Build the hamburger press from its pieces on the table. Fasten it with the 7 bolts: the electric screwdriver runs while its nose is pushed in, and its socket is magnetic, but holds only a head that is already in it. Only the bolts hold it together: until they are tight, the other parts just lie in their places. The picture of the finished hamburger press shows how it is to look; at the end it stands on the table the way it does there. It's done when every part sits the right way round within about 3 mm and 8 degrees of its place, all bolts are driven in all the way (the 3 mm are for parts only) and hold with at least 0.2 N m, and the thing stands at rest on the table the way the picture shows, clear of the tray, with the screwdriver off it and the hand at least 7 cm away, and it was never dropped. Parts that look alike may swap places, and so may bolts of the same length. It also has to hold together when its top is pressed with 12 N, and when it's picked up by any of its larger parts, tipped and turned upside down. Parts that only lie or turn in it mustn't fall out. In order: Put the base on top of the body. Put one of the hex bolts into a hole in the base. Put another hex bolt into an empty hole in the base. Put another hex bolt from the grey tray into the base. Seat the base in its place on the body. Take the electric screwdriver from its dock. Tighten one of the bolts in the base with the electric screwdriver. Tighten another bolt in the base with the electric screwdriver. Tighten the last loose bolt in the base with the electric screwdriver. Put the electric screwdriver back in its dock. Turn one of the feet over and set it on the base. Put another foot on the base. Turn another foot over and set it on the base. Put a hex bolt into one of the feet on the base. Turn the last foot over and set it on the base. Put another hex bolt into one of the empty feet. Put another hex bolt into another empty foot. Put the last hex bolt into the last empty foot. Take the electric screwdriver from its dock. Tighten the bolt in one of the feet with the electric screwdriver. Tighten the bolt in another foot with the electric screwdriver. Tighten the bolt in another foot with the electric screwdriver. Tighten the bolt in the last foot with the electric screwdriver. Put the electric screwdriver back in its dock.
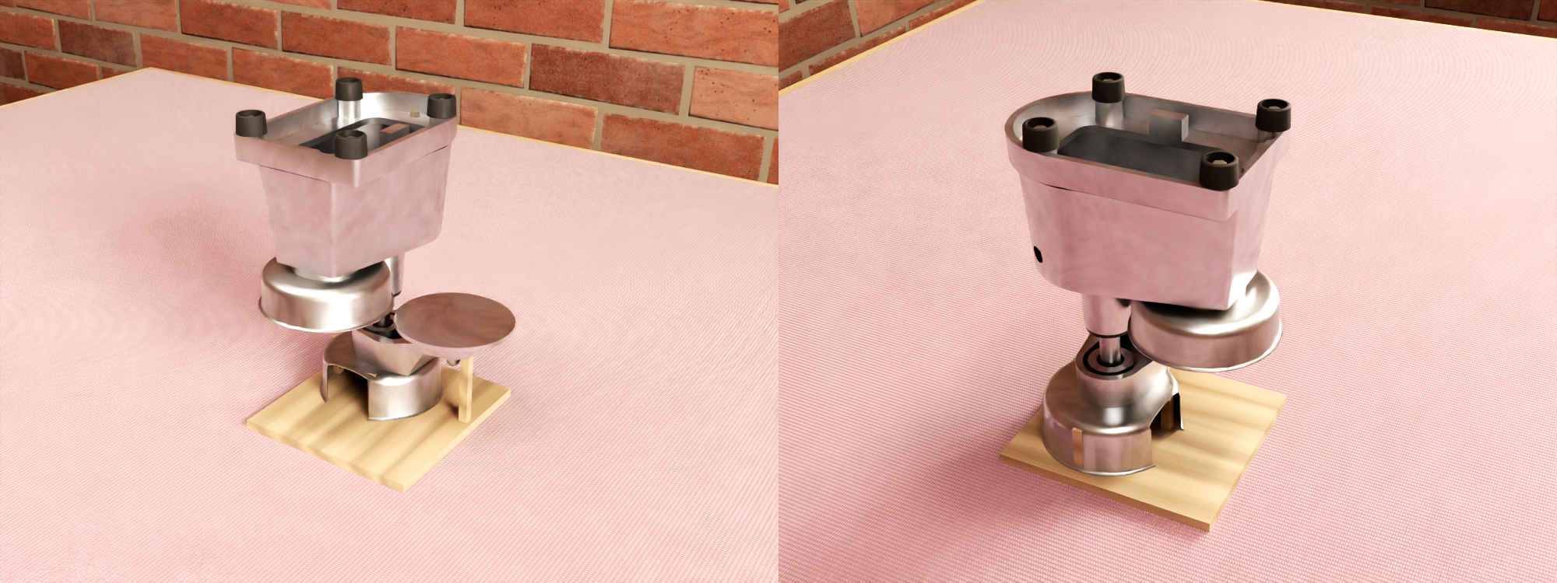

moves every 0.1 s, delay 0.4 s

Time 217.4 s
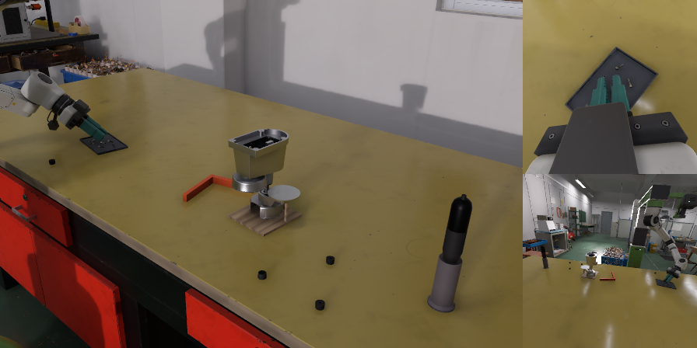C525 R382643609576564494493499400011e291571553

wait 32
R499501500
R499502499
R500502499
R500502500
hold
hold
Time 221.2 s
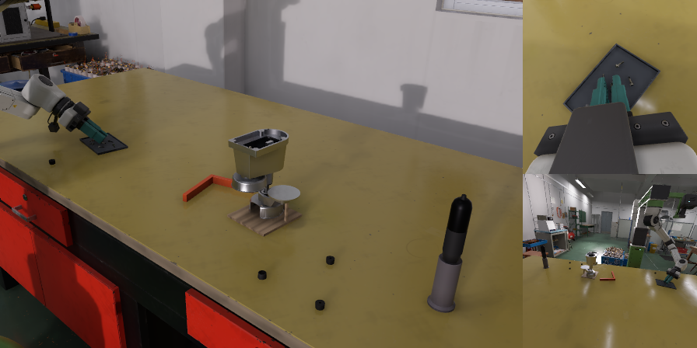C525 R382644609576564494493499400011e291572552

R500500500500500500489
hold
hold
hold
hold
hold
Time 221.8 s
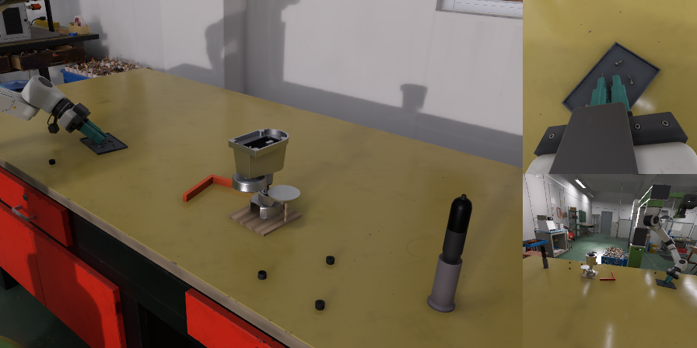C525 R382644609576564494493499400011e292572552

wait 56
R501496499
R502487499500500501500e493489504
R507478494500499503500
R518474482499498507500
R527473473498497510500e489457532
R530473471498497511500
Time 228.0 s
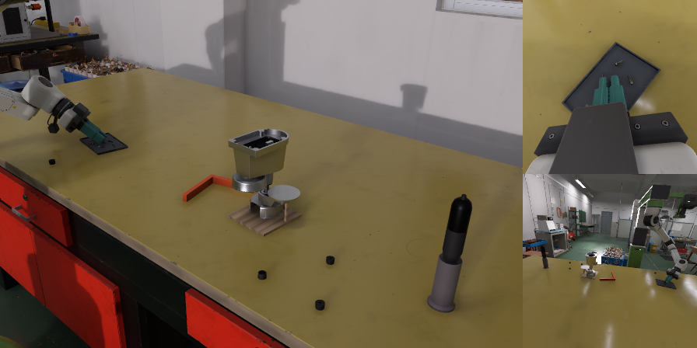C525 R382643609576564494493499400006e290570553

R530475471497497510500e504466542
R530476469496497510500e510491528
R530476470497496511500e515504524
R530476470497496512500
R531475469497496513500
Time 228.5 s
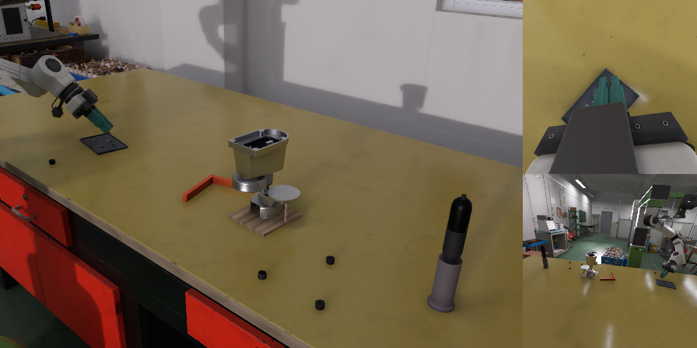C525 R393630598565575496498497400006e287550570

R532475467497496513500
R532474467498496513500e558515553
R532475467498496513500
R532476467497496513500
R533476468497495513500
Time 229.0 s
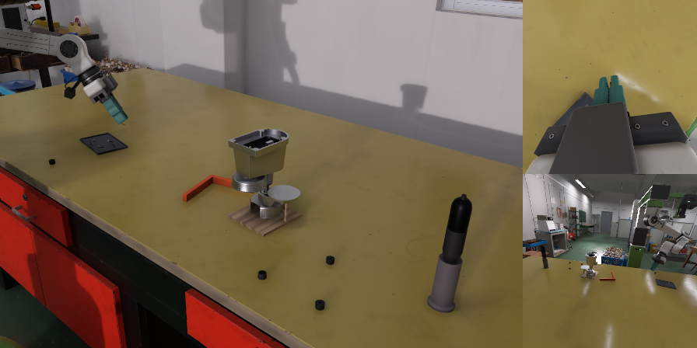C525 R410617581549587496505492400006e302555587

R533475468497496513500
R533475467498496512500e601498523
R533476466498496512500e599485515
R534477466497496513500e595471509
R535478466497497513500e589466501
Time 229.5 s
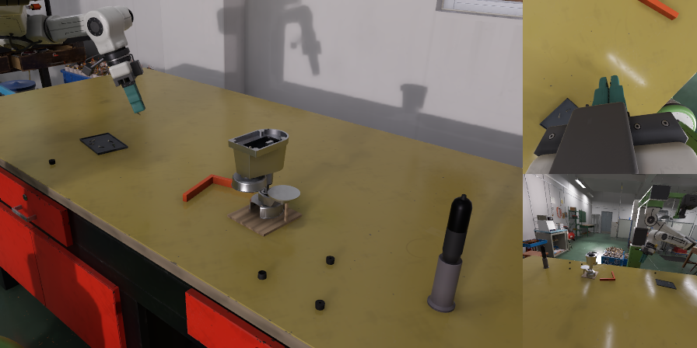C525 R427603564527596495515490402006e346562611

R535481465497497512500e581467492
R535483465497496512500e572468485
R536488464497496512500
R537494463497496512500e559490469
R538500461497496512500
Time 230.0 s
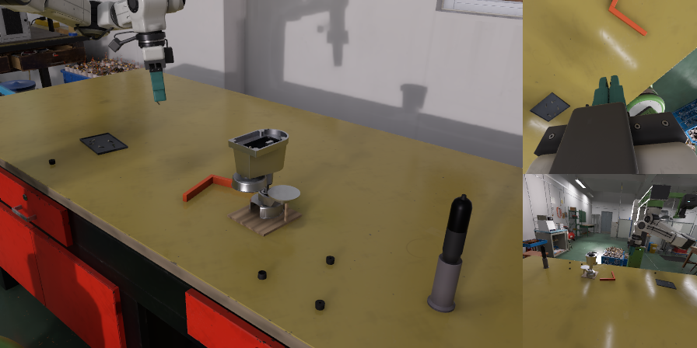C525 R445591546504600492524491403006e396548613

R538504461497496512500
R539506462497496512500
R539506463497497512500e542500455
R539507464497497511500
R539507464498496511500
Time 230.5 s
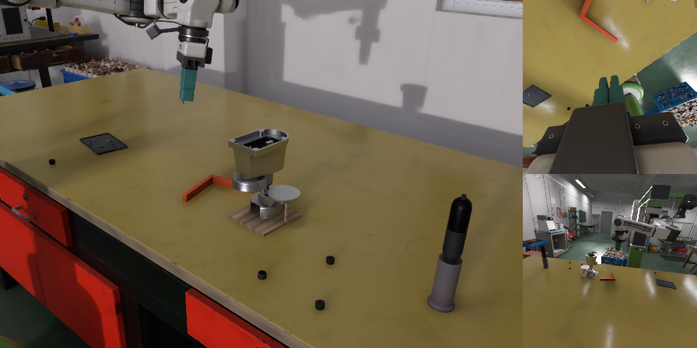C525 R464587526482597487533493406006e427543596

R538508464498496511500
R536508465498496511500
R526513476498497508500
R514517488
R506514497
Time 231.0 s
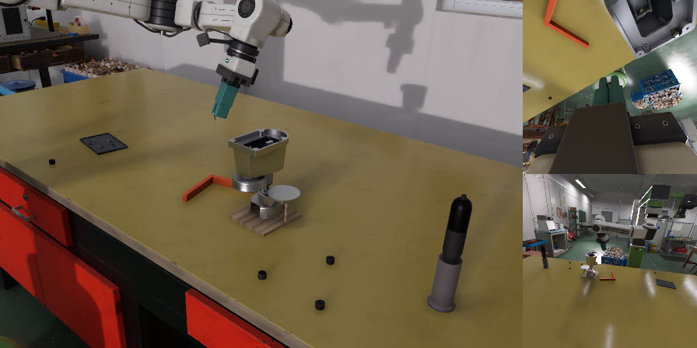C525 R485590506461590480540498409006e447543569

R502506500500500500500
hold
hold
hold
hold
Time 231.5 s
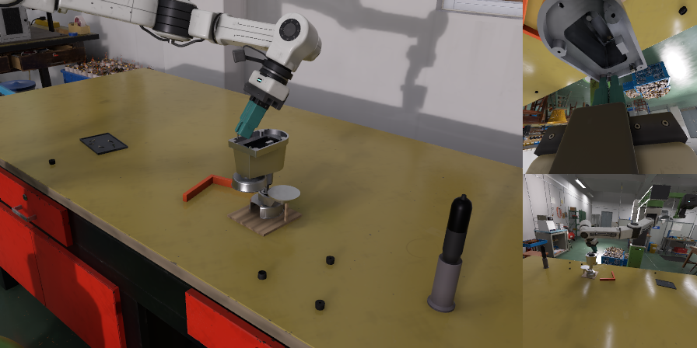C525 R494596497453586477544500410006e452545555

hold
R500500500
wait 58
R499501500
R498503500
R497504499
R498505499
R499504500e500499501
R500503500
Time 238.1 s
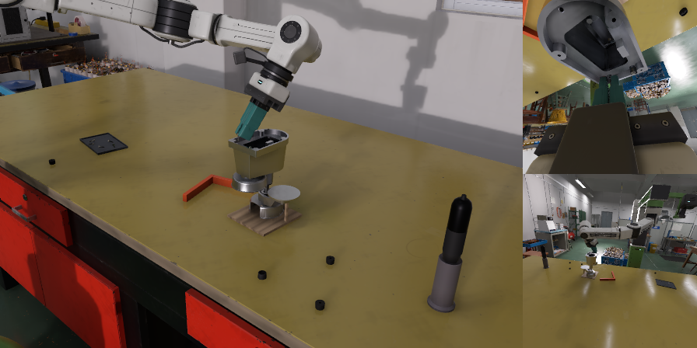C525 R494597497453585477544500410006e452545555

R500502500
R500502499
R500502500
hold
R500501500
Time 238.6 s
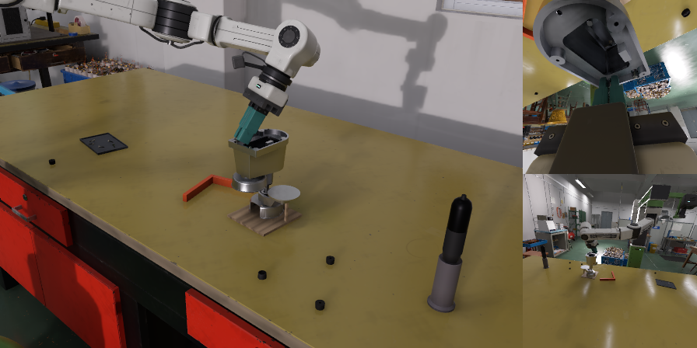C525 R493599497453585477544500410006e452545555

hold
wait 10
R500500500500500500515
R500500500500500500505
hold
hold
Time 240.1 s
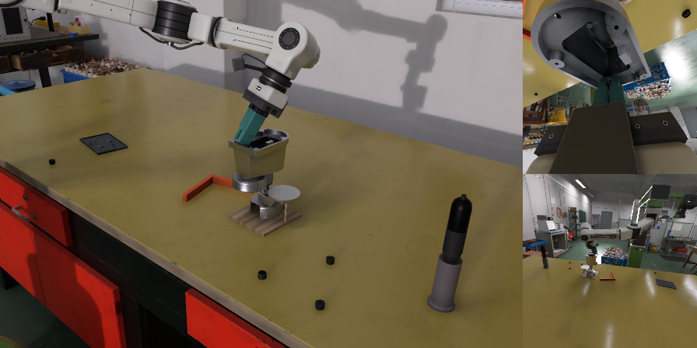C525 R493600497453585477544500410006e452546555

hold
hold
hold
hold
hold
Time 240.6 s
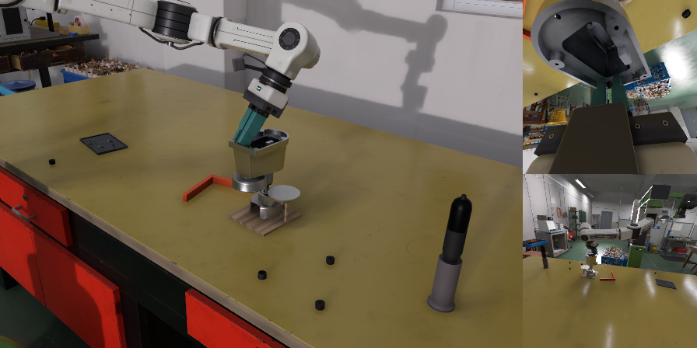C525 R493600497453585477544500410011e452546555

hold
hold
hold
hold
hold
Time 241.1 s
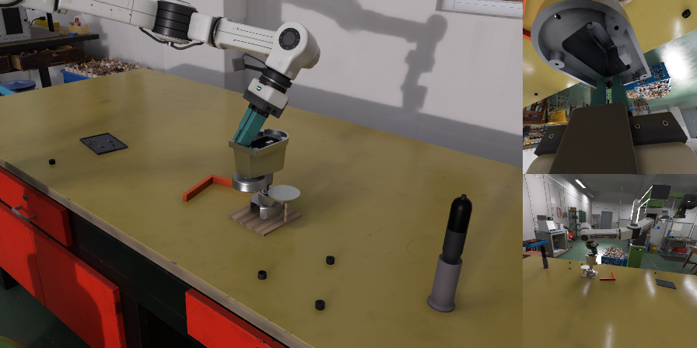C525 R493600497453585477544500410011e452546555

hold
hold
hold
hold
hold
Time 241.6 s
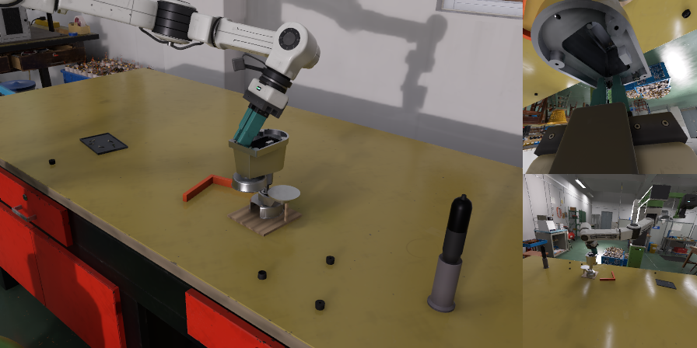C525 R493600497453585477544500410011e452546555

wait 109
R499495500
R498485501
R493479508501503497500
R482482523502509492500
R473487535504513488500e482491549
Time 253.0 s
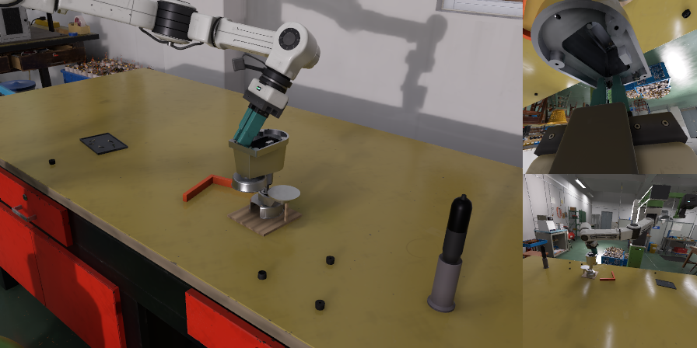C525 R493599497453585477543500410011e452546555

R468490540504515487500
R467492541504516487500e474480552
R467494541503516487500e471476550
R466494541503516487500
R465494541502516486500
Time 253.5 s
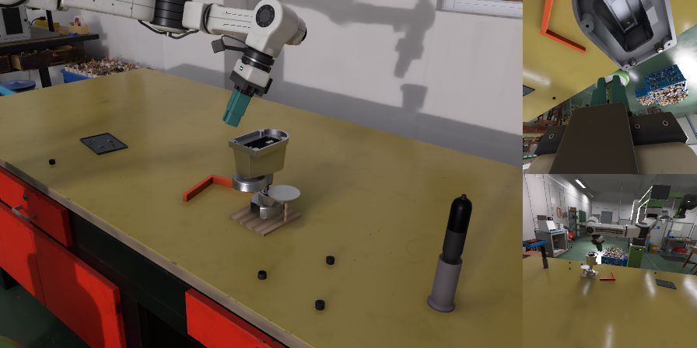C525 R483591510464593488528499404011e445542574

R465496541501516486500e453493546
R466501540499516486500
R467507539498516486500
R467513538498516486500e430509537
R467518537497516486500e421518530
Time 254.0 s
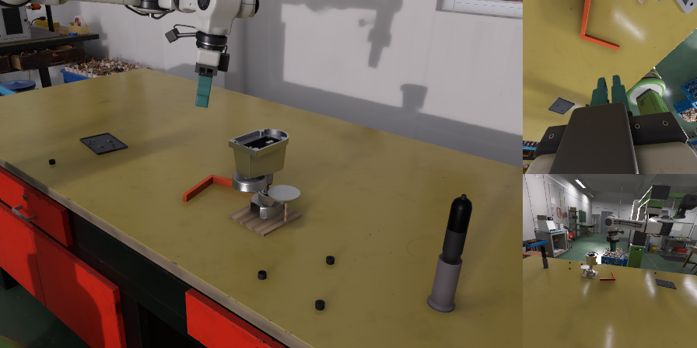C525 R466588532488599499499499400011e425534600

R468520536496516487500
R468522535496515487500
R468522534495515486500
R468524534494516487500
R468526535494516487500
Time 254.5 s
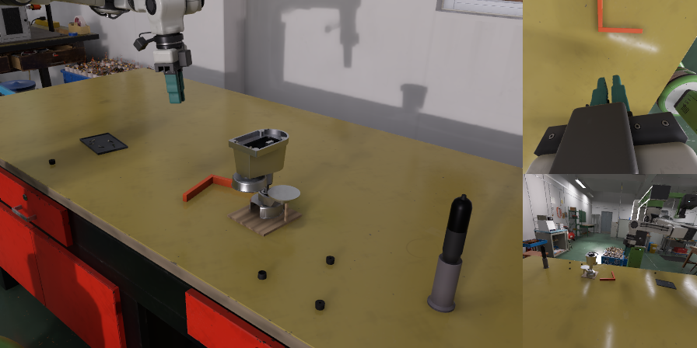C525 R448596552513599493469498405011e386541618

R468526536493515488500
R468525536492515488500
R469524536492516488500
R468524536491516489500
R468524536490516490500
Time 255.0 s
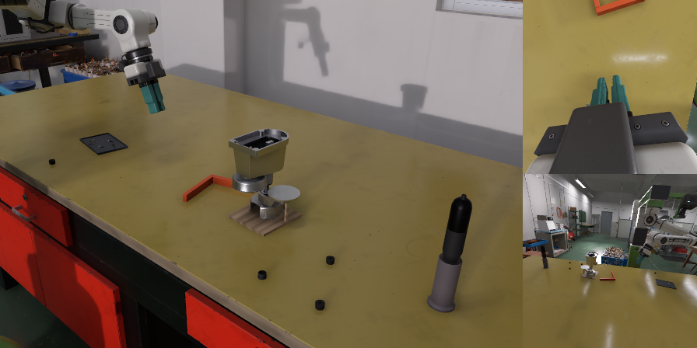C525 R432609570532592476444498417011e335550612

R468524536490516490500
R469525535490516490500e499519488
R470525534489516491500
R474523530490514493500
R482520522494510495500
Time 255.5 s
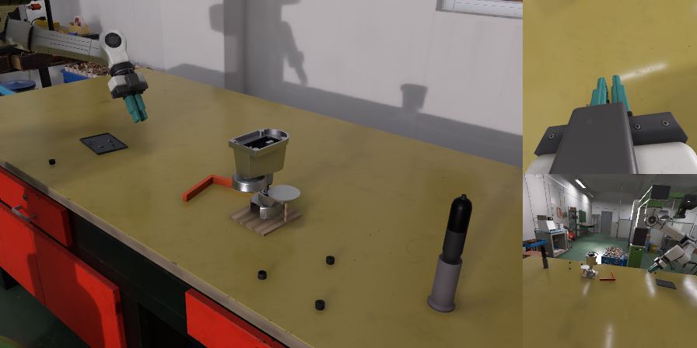C525 R415622590538578450422498437011e315560597

R491515512497506497500
R497507504
R499502501
hold
hold
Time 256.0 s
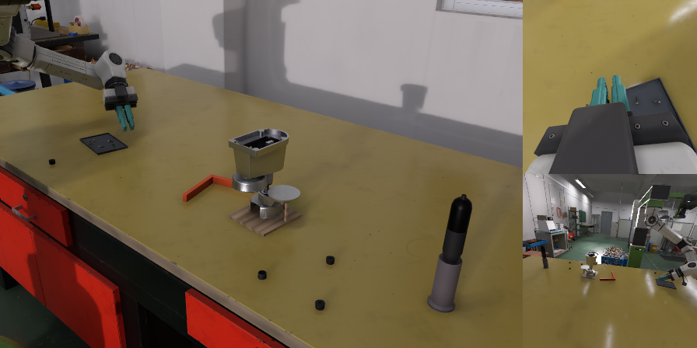C525 R404633603535564432411500454011e321567597

hold
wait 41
R497501499
R490505499500501500500
R484509498e494499496
R482510498500501500500
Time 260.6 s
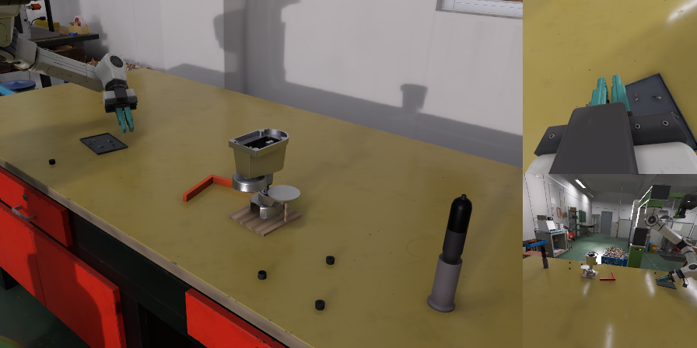C525 R403634604534565432411500455011e321567597

R481510499500502500500
R482511499
R486512499
R492511499
R497509499
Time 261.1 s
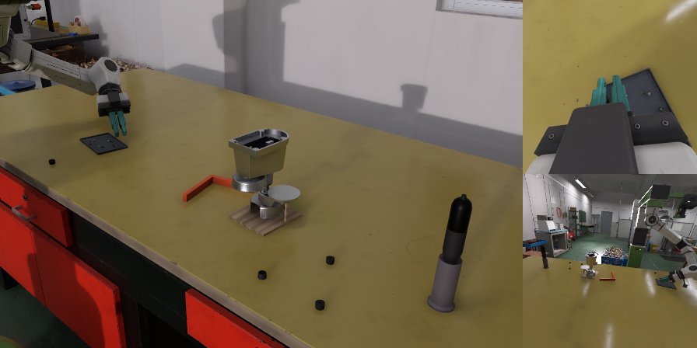C525 R396638603533564431410500457011e318567594

hold
hold
R500500500
hold
hold
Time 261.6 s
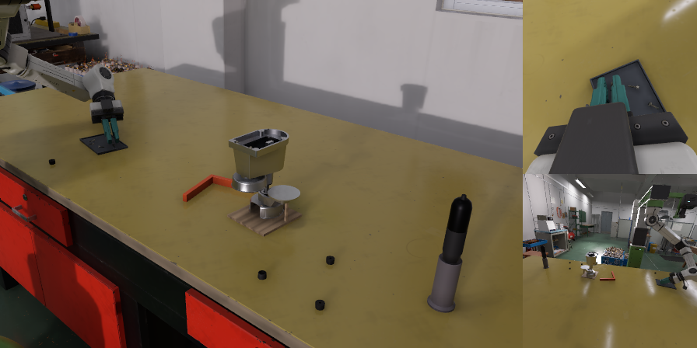C525 R392643603533564431410500457011e318569592

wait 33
R500501499
R499503499
R499503499
R500502499
R500501499500500500489
hold
hold
hold
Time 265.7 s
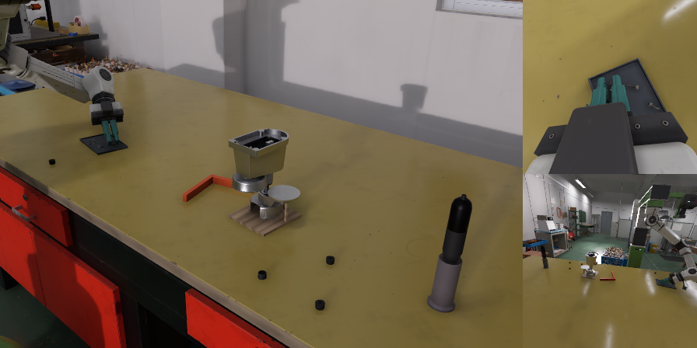C525 R391644602533564431410500457011e318570592

R500500500
hold
hold
hold
hold
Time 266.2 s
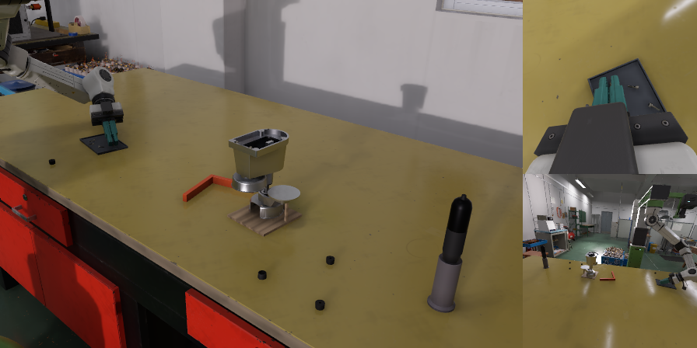C525 R391644602533564431410500457006e318570592

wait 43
R500497500
R500492500
R500488500
R500487500e495491503
R500491499
hold
hold
R500500500
hold
